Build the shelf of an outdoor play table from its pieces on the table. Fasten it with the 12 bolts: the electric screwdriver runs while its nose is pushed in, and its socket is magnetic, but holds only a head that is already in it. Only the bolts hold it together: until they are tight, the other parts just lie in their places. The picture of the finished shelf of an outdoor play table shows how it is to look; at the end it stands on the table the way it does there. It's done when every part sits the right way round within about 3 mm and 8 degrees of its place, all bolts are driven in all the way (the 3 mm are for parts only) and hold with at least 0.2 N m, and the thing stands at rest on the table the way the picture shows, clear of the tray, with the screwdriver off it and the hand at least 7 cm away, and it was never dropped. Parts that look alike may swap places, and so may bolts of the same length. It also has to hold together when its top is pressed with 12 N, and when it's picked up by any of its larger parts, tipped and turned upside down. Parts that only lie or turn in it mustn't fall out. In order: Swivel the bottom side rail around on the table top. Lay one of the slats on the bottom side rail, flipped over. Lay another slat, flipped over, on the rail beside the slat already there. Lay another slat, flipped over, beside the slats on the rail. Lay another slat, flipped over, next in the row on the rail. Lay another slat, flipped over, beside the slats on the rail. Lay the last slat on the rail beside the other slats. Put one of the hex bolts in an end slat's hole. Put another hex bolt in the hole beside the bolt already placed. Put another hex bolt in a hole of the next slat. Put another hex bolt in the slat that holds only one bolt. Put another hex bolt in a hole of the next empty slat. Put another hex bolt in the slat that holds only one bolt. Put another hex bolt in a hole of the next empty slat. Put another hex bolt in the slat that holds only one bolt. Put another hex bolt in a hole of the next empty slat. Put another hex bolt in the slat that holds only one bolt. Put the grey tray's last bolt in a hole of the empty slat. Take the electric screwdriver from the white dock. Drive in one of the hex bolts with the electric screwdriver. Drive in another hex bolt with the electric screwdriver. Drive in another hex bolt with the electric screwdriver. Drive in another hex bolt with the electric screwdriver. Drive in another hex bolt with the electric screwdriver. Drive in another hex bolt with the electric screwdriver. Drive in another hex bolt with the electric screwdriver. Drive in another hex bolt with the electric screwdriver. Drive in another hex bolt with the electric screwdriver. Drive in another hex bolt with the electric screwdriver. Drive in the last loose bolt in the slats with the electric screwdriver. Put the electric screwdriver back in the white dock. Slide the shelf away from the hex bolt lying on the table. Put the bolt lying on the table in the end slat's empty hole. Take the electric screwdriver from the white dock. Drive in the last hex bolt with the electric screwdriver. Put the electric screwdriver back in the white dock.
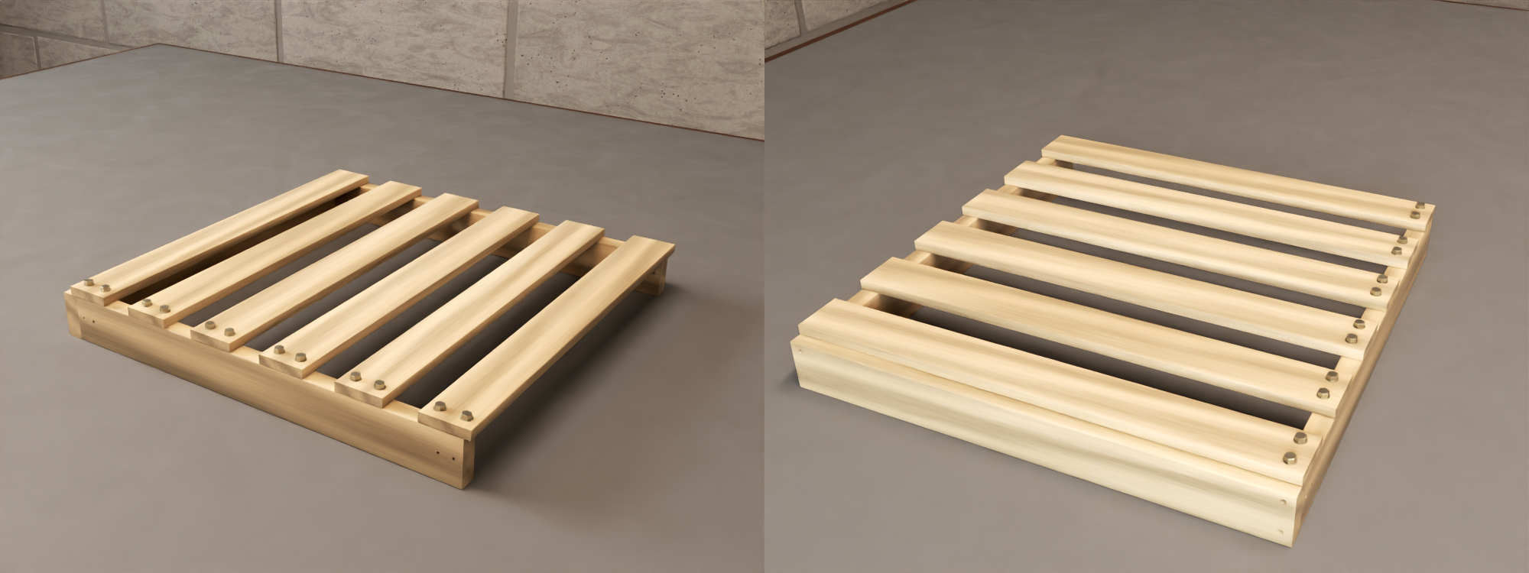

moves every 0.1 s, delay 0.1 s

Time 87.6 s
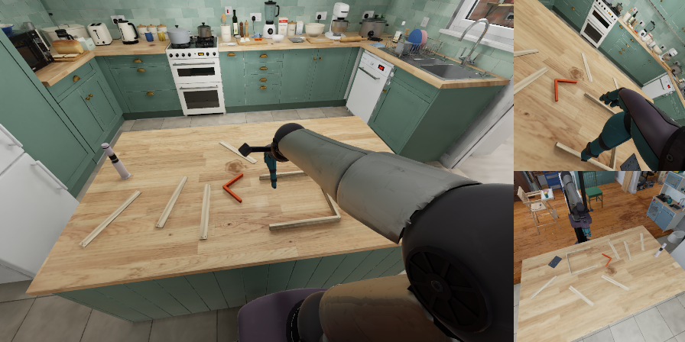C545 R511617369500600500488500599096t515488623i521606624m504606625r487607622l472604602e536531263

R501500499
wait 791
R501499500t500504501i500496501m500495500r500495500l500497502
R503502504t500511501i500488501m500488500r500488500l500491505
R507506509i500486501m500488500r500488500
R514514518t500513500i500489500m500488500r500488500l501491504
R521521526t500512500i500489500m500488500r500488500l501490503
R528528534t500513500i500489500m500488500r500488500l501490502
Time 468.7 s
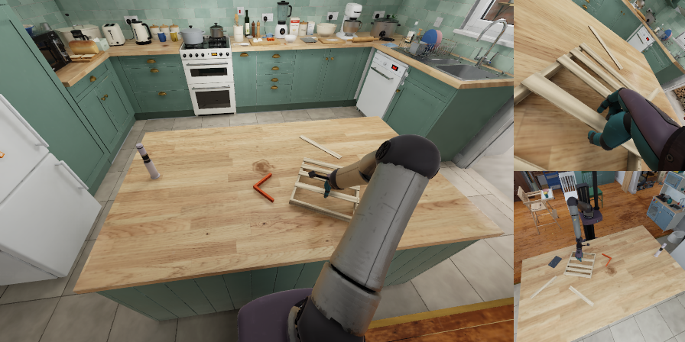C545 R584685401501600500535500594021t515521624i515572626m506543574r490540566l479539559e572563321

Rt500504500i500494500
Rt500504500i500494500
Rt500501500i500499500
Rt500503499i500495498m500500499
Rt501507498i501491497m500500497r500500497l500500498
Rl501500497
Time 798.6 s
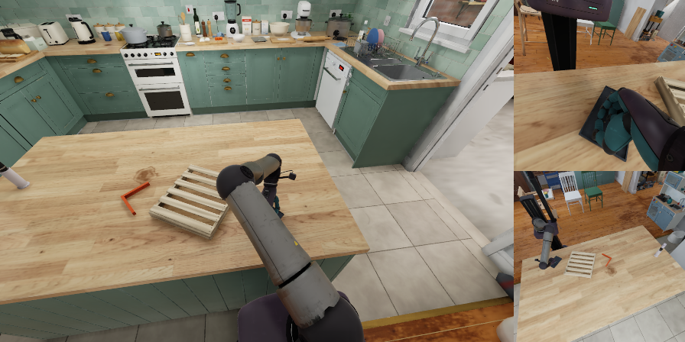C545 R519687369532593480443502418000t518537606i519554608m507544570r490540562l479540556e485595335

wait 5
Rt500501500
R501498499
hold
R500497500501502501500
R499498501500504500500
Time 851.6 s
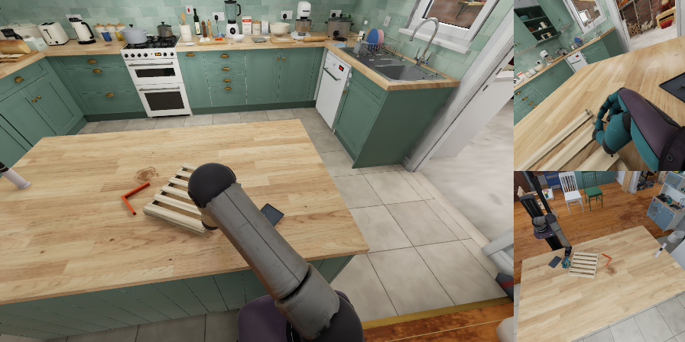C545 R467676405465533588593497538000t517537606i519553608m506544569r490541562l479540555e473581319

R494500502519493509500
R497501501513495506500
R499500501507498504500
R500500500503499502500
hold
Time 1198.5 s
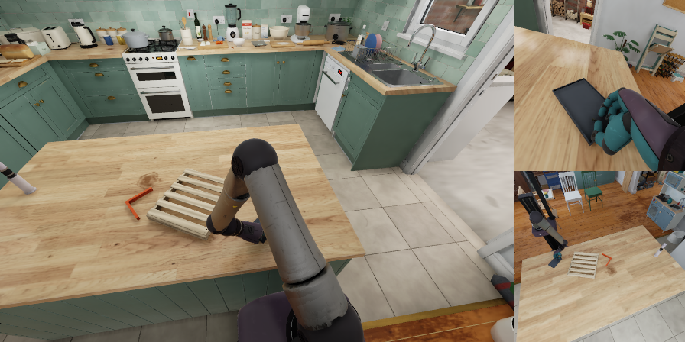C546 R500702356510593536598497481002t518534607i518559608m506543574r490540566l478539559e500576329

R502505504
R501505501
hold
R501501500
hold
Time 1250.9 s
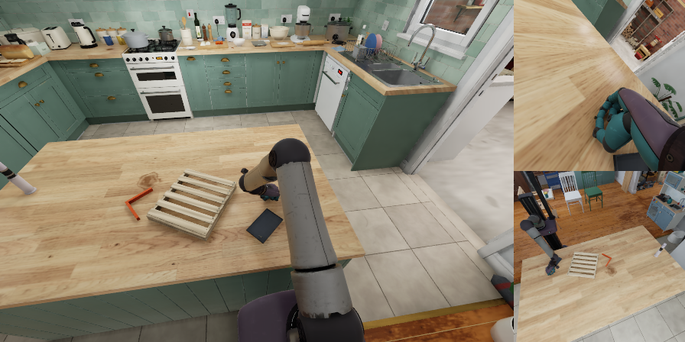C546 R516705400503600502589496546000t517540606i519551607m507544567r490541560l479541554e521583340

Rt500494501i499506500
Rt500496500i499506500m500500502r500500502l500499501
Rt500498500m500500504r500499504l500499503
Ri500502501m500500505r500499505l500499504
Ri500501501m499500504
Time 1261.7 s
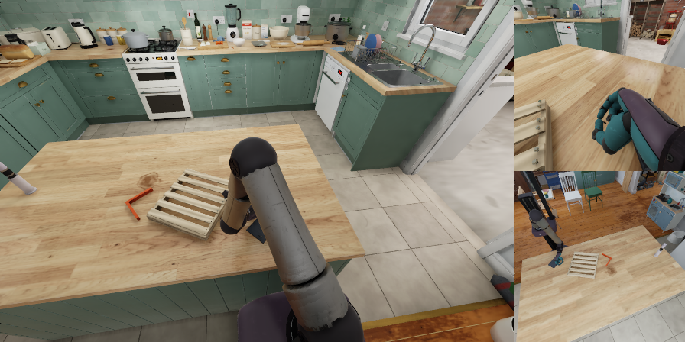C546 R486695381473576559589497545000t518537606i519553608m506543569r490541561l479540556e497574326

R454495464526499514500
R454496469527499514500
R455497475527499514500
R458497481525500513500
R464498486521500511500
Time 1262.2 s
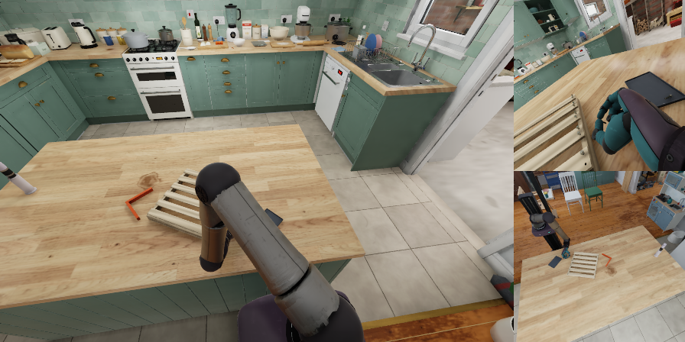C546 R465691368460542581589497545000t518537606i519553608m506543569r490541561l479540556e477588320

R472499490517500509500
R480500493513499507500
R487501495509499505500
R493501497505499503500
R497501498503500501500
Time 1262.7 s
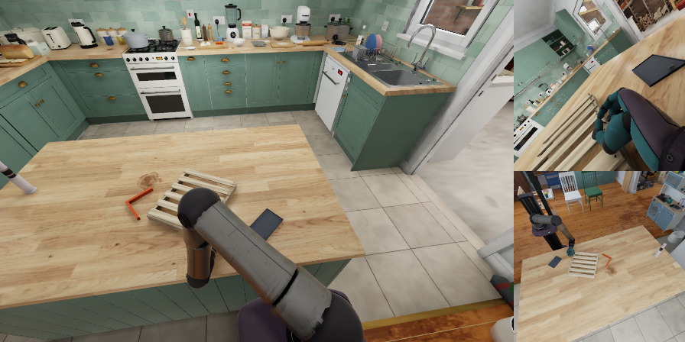C546 R452690364456514589589498545000t518537606i519553608m506543569r490541561l479540556e467602314

R499500499
hold
hold
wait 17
R500500500500500501500
R499500501
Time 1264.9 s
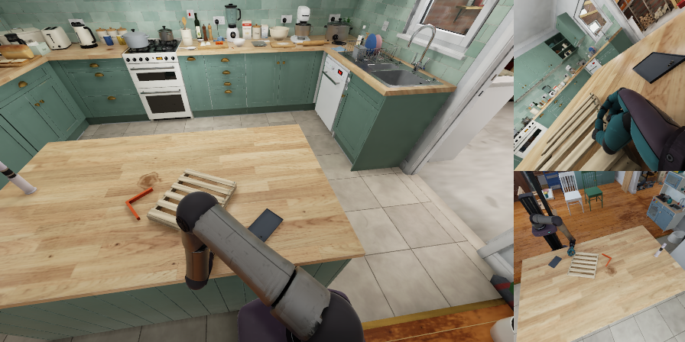C546 R451690364456512589589497545000t518537606i519553608m506543569r490541561l479540556e466603314

R498500502
R498500502
R499501501
hold
hold
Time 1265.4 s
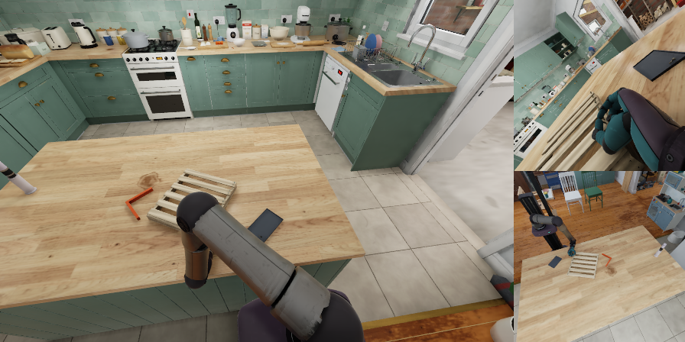C546 R450691364456512589589498545000t518537606i519553608m506543569r490541561l479540556e466603314

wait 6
R501500500
R501501501
R501502501
hold
R501500499
R502500498
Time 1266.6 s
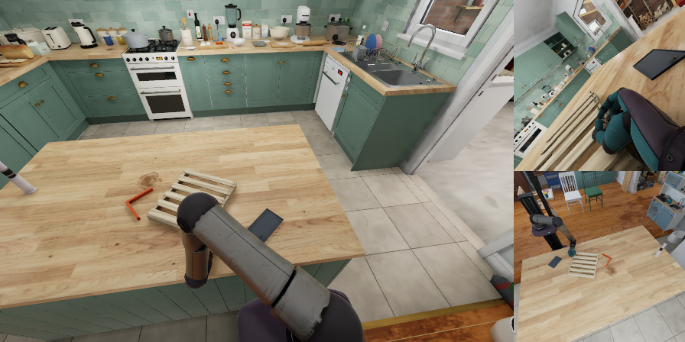C546 R450692365456512589589498545000t518537606i519553608m506543569r490541561l479540556e466604314

R502500497
R502500497
R502500498
R502501498
hold
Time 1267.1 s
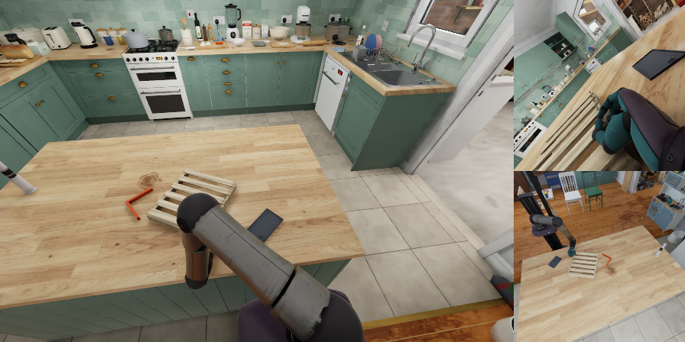C546 R450692364456512589589498545000t518538606i519553608m506543569r490541561l479540556e466605314

hold
R501499499i500502500m500500501r500500501l500500501
Rt500497501i499505501m500500503r500499503l500499502
Ri499506501m500500504l500499503
Rr500499503
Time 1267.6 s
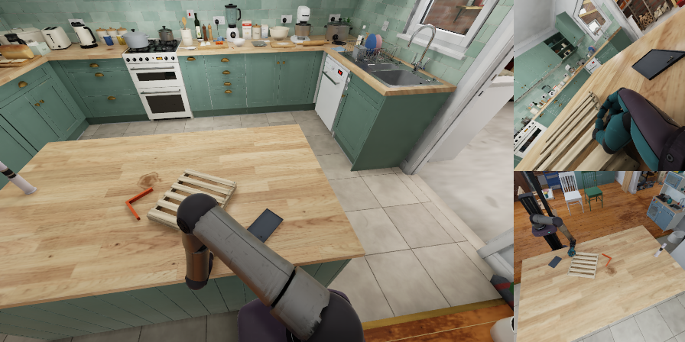C546 R451692364456512589589498545000t518538606i519554608m506543570r490541563l479540557e466605314

Rm500500502r500500502
Rl500500501
Rm500500501
hold
hold
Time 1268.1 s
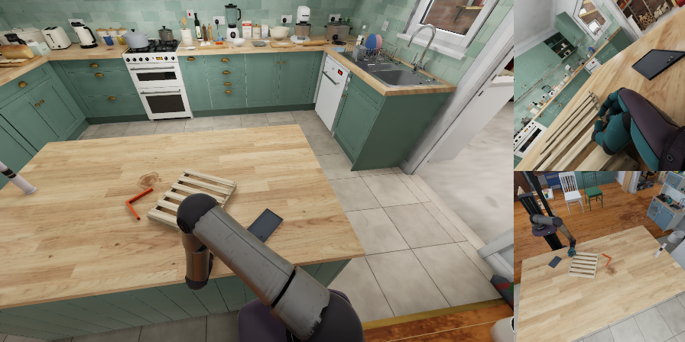C546 R451692364456512589589498545001t518535606i518559608m506543574r490540566l479539559e466605314

hold
hold
hold
hold
hold
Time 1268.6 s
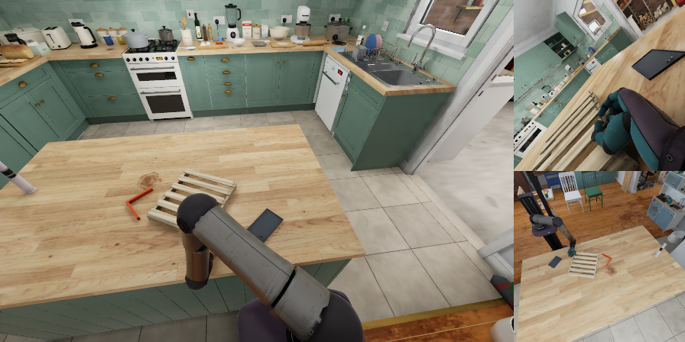C546 R451692364456512589589498545001t518535606i518559608m506543574r490540566l478539559e466605314

hold
hold
hold
hold
hold
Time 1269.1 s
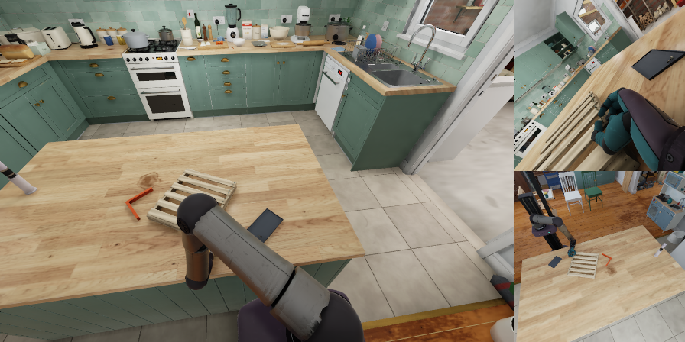C546 R451692364456512589589498545001t518535606i518559608m506543574r490540566l478539559e466605314

hold
hold
hold
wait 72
R502499499499500500500
R504498498498499499500
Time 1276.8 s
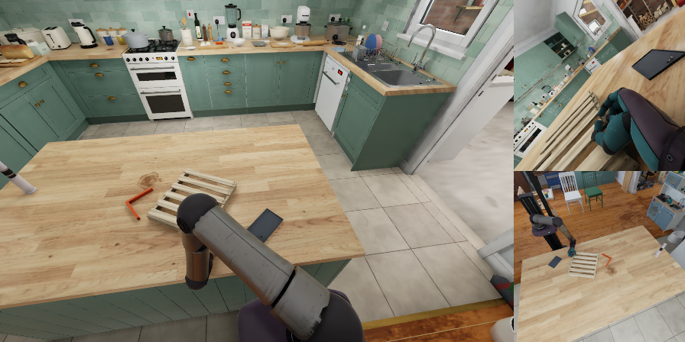C546 R451692364456512589589498545001t518535606i518559608m506543574r490540566l478539559e466605314

R508497497494499497500
R515495496488497493500
R522494494480496489500
R530494492474494485500
R535495491470493482500
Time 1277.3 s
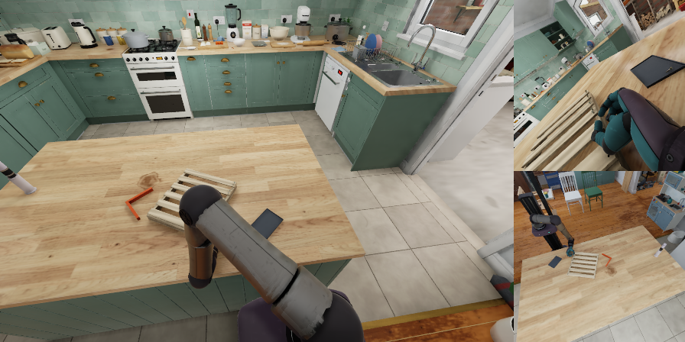C546 R456692362455532583587497548001t518535606i518559608m506543574r490540566l478539559e473591317

R538497491469492480500
R540498490469492478500
R542500490469492477500
R544501489470491477500
R546503488471490477500
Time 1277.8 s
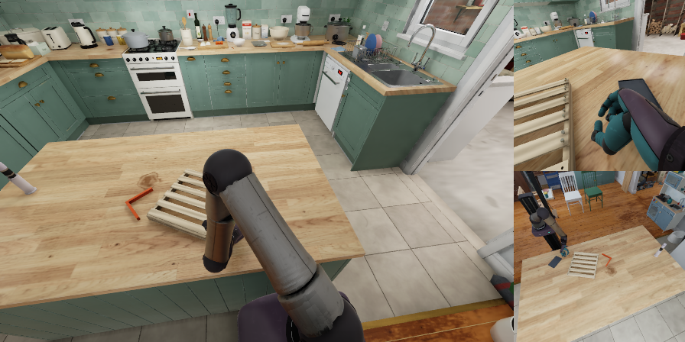C546 R473693357465578552580496560001t518535606i518559608m506543574r490540566l478539559e491569318

R549505487472489476500
R551506486475488476500
R551507486478488478500
R548507486483489482500
R543508487488491486500
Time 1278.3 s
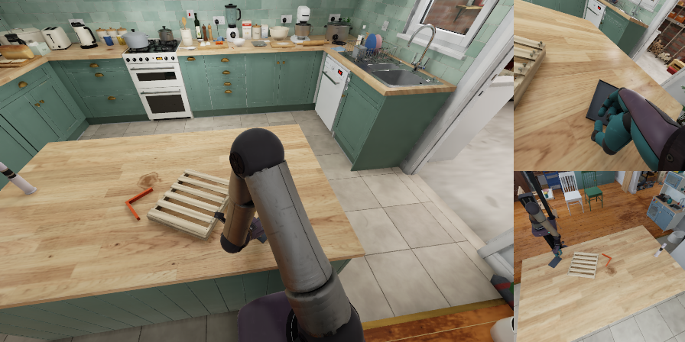C546 R496697350491599513567497574001t518535606i518559608m506543574r490540566l478539559e503561318

R534507489492492491500
R525506492496494494500
R516504495
R509503497499499499500
R504501499
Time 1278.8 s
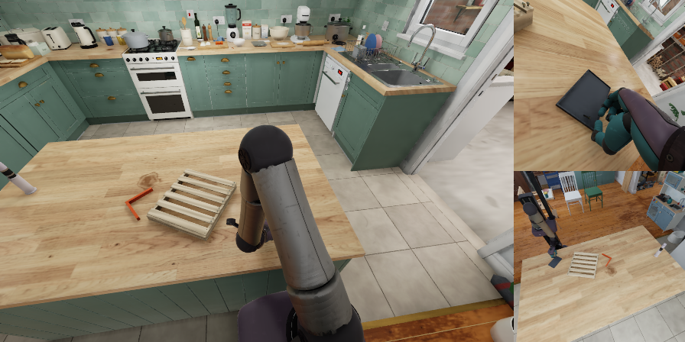C546 R508700346502600503559497581001t518535606i518559608m506543574r490540566l478539559e505562320

hold
hold
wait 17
R500500500
R499500501500499500500
R497501502
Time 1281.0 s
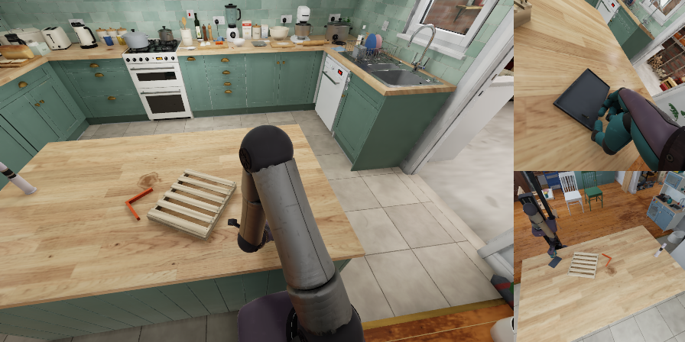C546 R509700346502600502559497581001t518535606i518559608m506543574r490540566l478539559e505562320

R495503504501499500500
R494504505501499500500
R494505505
R495505503500499500500
R497505502500498500500
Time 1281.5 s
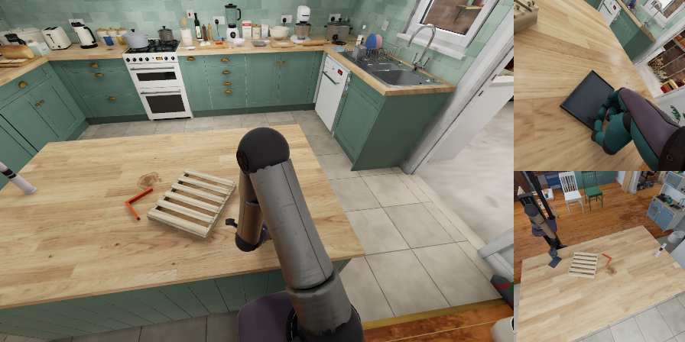C546 R506702348502600503558497582001t518535606i518559608m506543574r490540566l478539559e503564321

R500504501500495500500
R502503501500491500500
R503502502500487500500
R503500503500483500500
R503499504500480501500
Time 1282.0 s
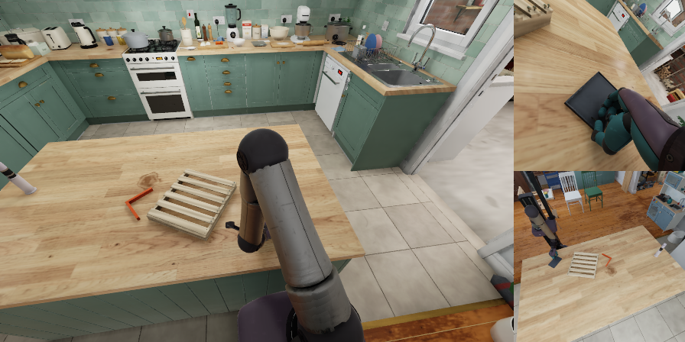C546 R506703349502600503547496588001t518535606i518559608m506543574r490540566l478539559e503565323

R503499503500478501500
R502499504500477501500
R501500504500477500500
R501499504501478500500
R501500504501478500500
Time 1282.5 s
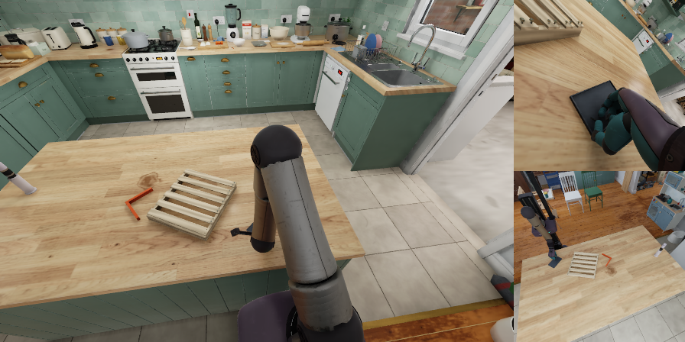C546 R506703351501600503515497599001t518535606i518559608m506543574r490540566l478539559e510565325

R501499504500478501500
R501500503500477501500
R501499504500477501500
R500499504500477500500
R499499504500478500500
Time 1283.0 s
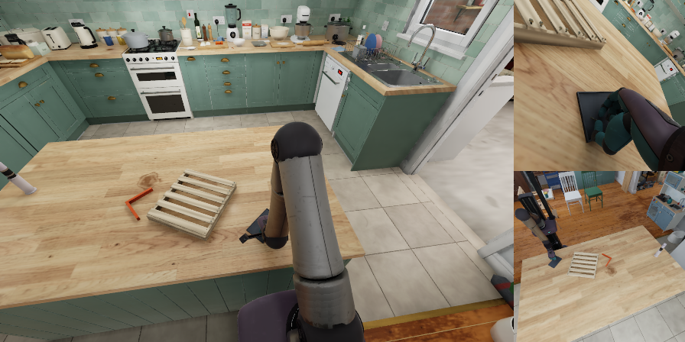C546 R506703353499600503480497598001t518535606i518559608m506543574r490540566l478539559e520565328

R499499504500478501500
R498499504500478501500
R498499504500477501500
R498500503500477500500
R498500503500478500500
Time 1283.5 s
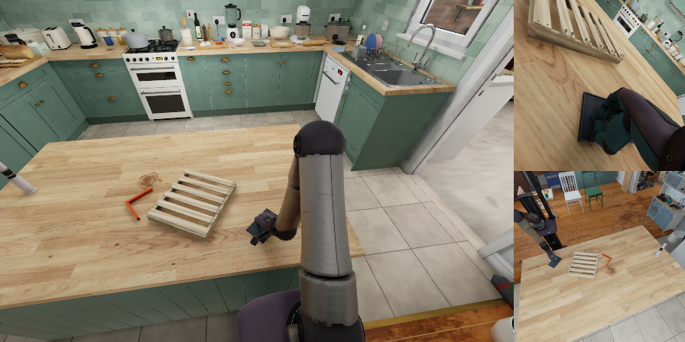C545 R505699358498600503445497583001t518535606i518559608m506543574r490540566l478539559e534561333

R497499503500478501500
R497499503500478501500
R498499503500479501500
R498499502500481500500
R499499501500486500500
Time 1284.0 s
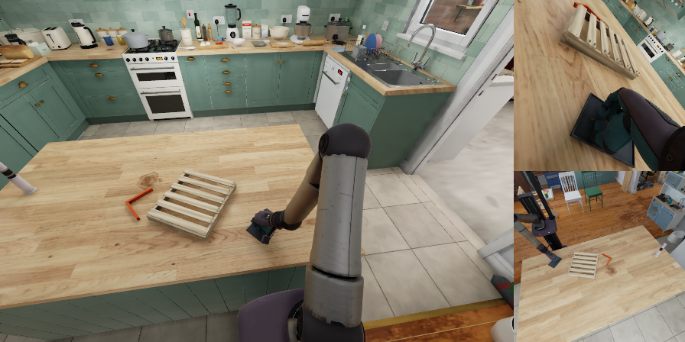C545 R504699360498600502421497561001t518535606i518559608m506543574r490540566l478539559e548563333

R499497500500491500500
R500496500
R502493502
R504493505
R505492507
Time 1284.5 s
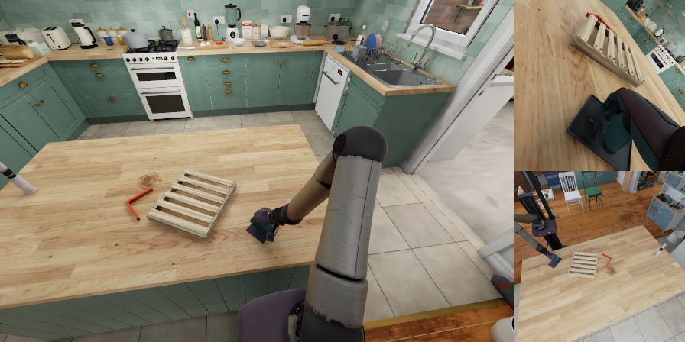C545 R504698360498600502416497555001t518535606i518559608m506543574r490540566l478539559e553564332

R505493508
R505495506
R504497504
R502498501500499500500
hold
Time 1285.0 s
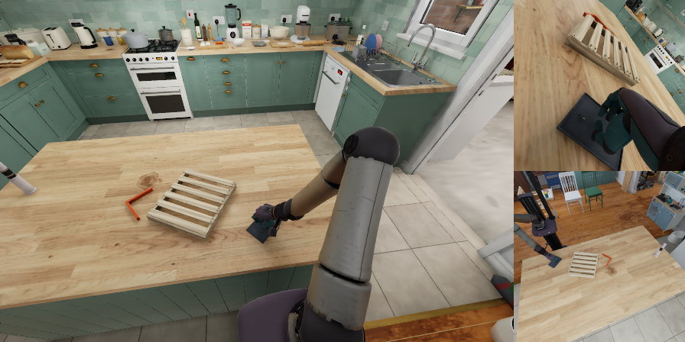C545 R506696363498600502416497555001t518535606i518559608m506543574r490540566l478539559e558563330

hold
hold
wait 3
R500499499500502500500
R500499499500504500500
R499498498500510500500
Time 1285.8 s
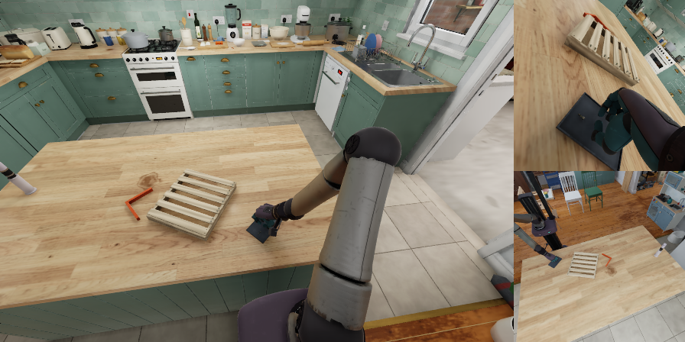C545 R506695363498600502417497556001t518535606i518559608m506543574r490540566l478539559e558563330

R499497497500518500500
R498496497500527500500
R499496497501533500500
R499497497501537500500
R500498496501538499500
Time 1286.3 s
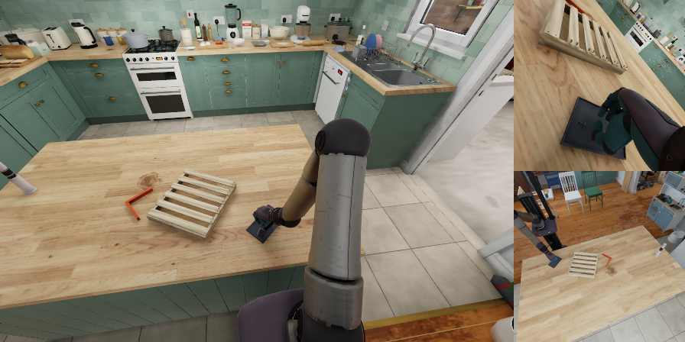C545 R505694363497600502441497580001t518535606i518559608m506543574r490540566l478539559e542558329

R500498496500539499500
R499498496500539499500
R499499496500539499500
R498499496500538499500
R498499496500538499500
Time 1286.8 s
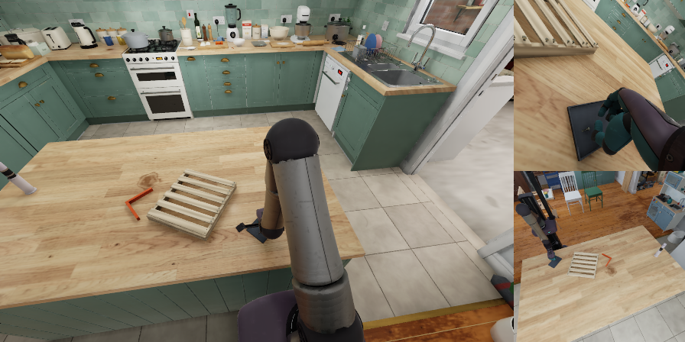C546 R505698358499600503496497600001t518535606i518559608m506543574r490540566l478539559e516560322

R498499496500539499500
R498500495501539499500e453505476
R497500495501539500500
R497500495500539500500
R497500496500539500500
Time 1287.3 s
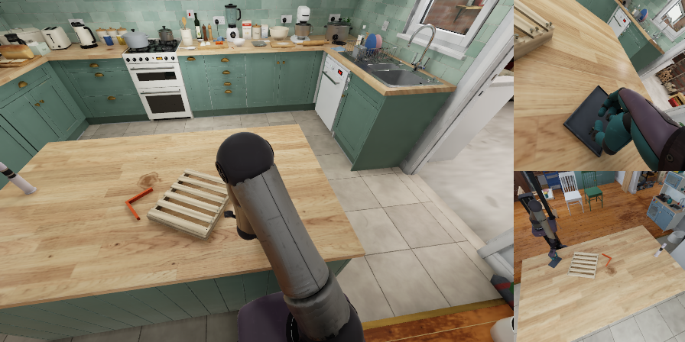C546 R504697357502600504552496585001t518535606i518559608m506543574r490540566l478539559e495561313

R498501496499538500500
R498501495499538500500
R498501495499539501500
R498500495499539501500
R499501495499539500500
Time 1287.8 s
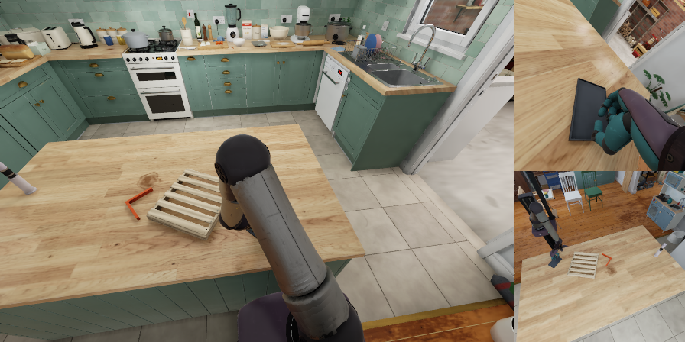C546 R503698355503600502593497536001t518535606i518559608m506543574r490540566l478539559e495564316

R499501496500538500500
R499501496500538500500
R499501497500538500500
R500501497499538500500e520515524
R500501497500538501500e532517529
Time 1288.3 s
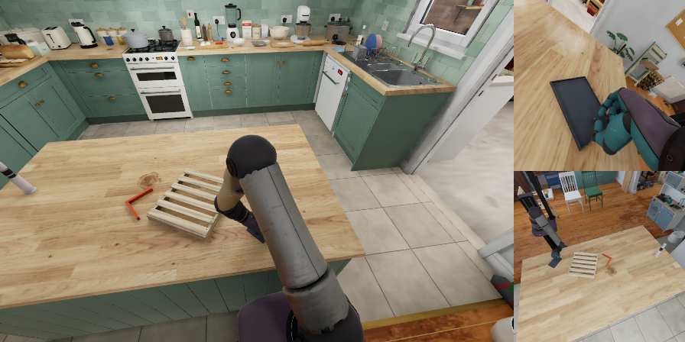C546 R502698354504600500598496483001t518535606i518559608m506543574r490540566l478539559e498569323

R500502497500536501500e540517530
R500503497500532500500e539518527
R500503497500525500500e532516521
R500503498500517500500
R501501499500509501500e514507508
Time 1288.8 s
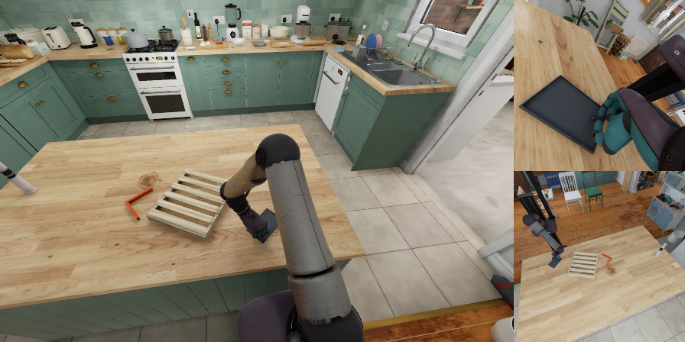C546 R502699353503600498577496437001t518535606i518559608m506543574r490540566l478539559e514577335

hold
hold
R501500499
R500500499500500500500
hold
hold
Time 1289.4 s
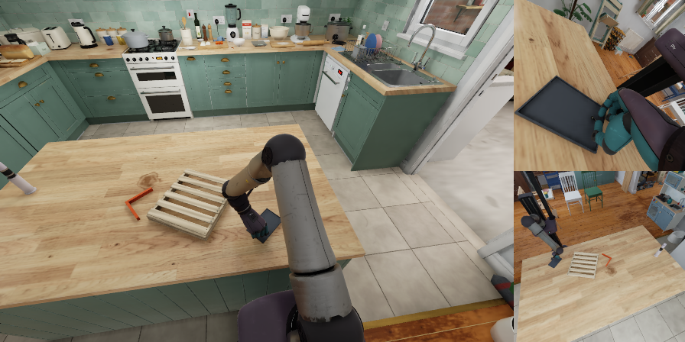C546 R501700353503600498575497434001t518535606i518559608m506543574r490540566l478539559e516578336

R501499499
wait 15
R502501499
R502502499500501500500e506505504
R503505498500502500500
R503507498500503500500e511509508
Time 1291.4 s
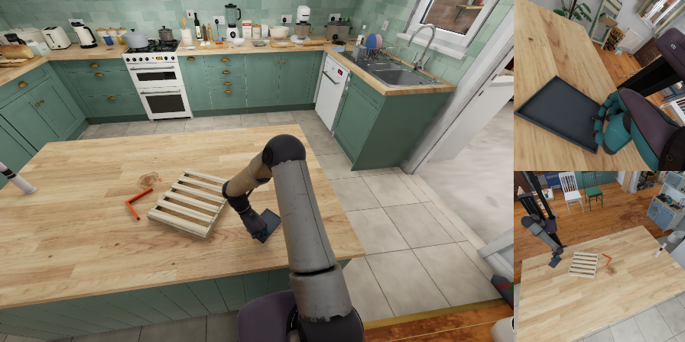C546 R502701352503600498575497434001t518535606i518559608m506543574r490540566l478539559e517579337

R503508498500503500500
R503508498
R502507499500502500500
R502506499
hold
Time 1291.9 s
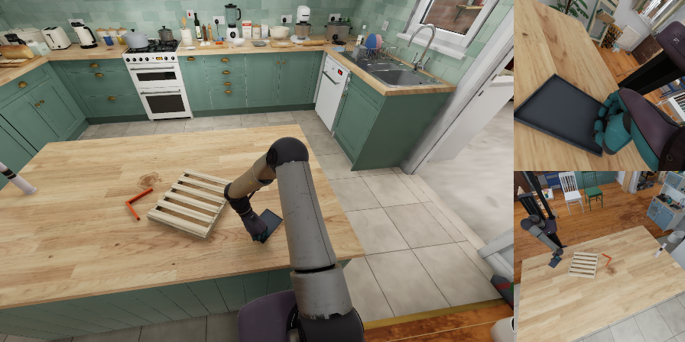C546 R502705352503600498572496431001t518535606i518559608m506543574r490540566l478539559e519582339

R501502499
Ri500501500
hold
Ri500501500
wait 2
Rt500499500
Rt500504500i501495500
hold
Ri500495500
Ri500496500
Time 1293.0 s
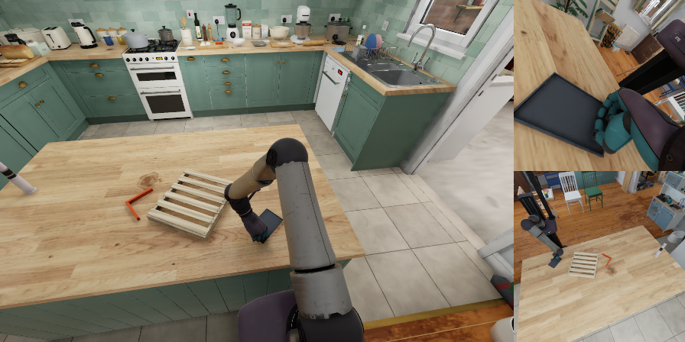C546 R502705352503600498572496431000t518538606i519555608m506543574r490540566l478539559e519583339

hold
Ri500500501
Rt500500499i500499499m500500499r500500499l500500499
Rt500501499i500498499m500500497r500500497l500500497
Rt500502499
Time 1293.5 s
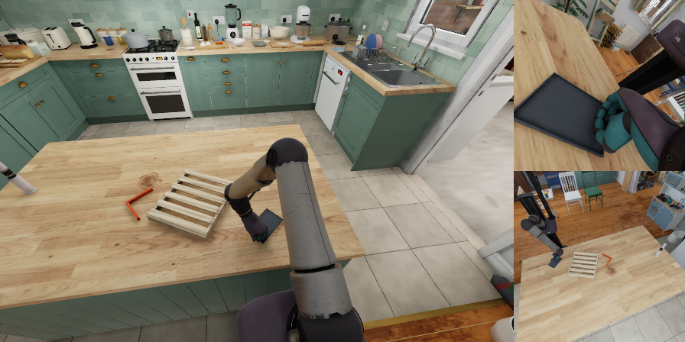C546 R502705352503600498572496431000t518539606i519553607m506543574r490540565l478539559e519583339

R501499500m500500497r500500497l501501497
R501498500m500500497r500500497
R501497500m500500497r500501498l500501498
R500495499i500498499r500501498
R501492499m500500498
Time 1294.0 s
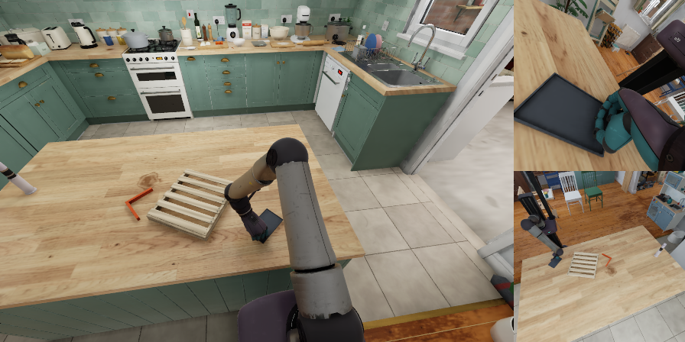C546 R503705352503600498572496431000t518539606i519552608m506543569r490541561l479540555e519582339

R501490499
R501492499i500498499
R501495499
hold
hold
